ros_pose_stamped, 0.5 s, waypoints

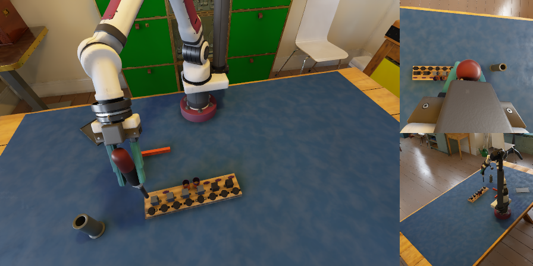R 443 -219 243, 50 -2 -86, -2 -100 1, 31. Camera 654 -95 614, -63 9 -77, 18 98 -3
pose: {position: {x: 0.4434, y: -0.2191, z: 0.2430}, orientation: {x: 0.965, y: -0.010, z: 0.260, w: 0.005}}
gripper: {position: 0.0308}

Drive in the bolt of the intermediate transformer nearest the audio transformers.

pose: {position: {x: 0.4230, y: -0.1086, z: 0.2030}, orientation: {x: 0.956, y: 0.140, z: 0.254, w: -0.039}}
gripper: {position: 0.0007}
